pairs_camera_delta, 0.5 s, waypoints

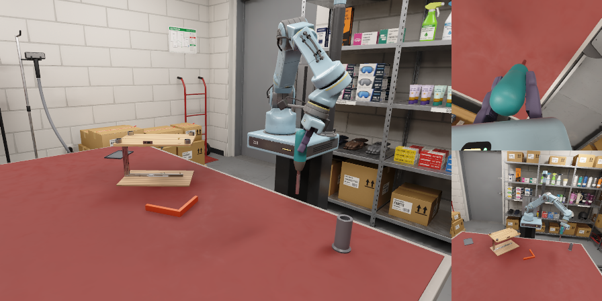R 213 -17 836, -35 89 29, 13 -26 96, 34. Base. Camera 450, 1 -97 -26

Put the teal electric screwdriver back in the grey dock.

position x=+0 y=-1 z=+0 rotation rx=-0.1 ry=+0.0 rz=+0.0 grip=-34 | base forward=+0 left=+117 turn_left=+0.0
